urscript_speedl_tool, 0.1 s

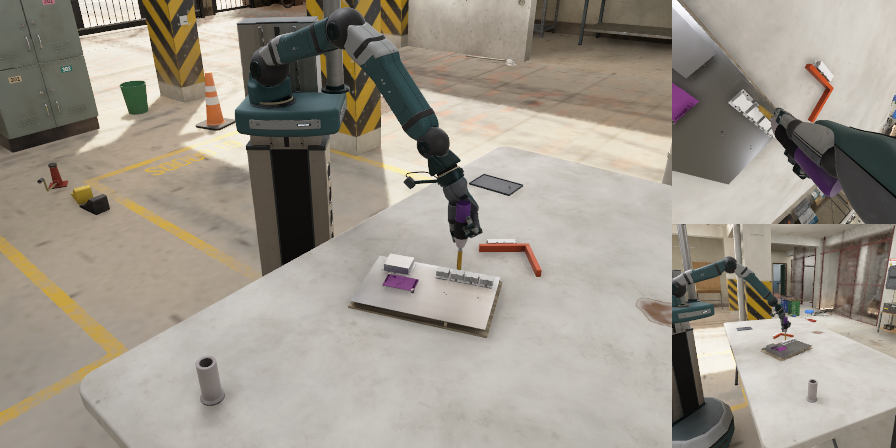R 278 662 1124, 5 51 -86, 65 64 42, 0, tips 72 92 78, 22 52 86, 5 42 73. Base. Camera 815, -2 48 88, 100 4 0

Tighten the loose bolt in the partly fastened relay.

speedl(in_tool([0.005, 0.002, 0.004, 0.00, 0.00, 0.00]), a=5)
rq_move(255)
set_thumb([0.000, 0.000, 0.000])
set_index([0.000, 0.000, 0.000])
set_middle([0.000, 0.000, 0.000])
set_base([0.000, 0.000, 0.00])
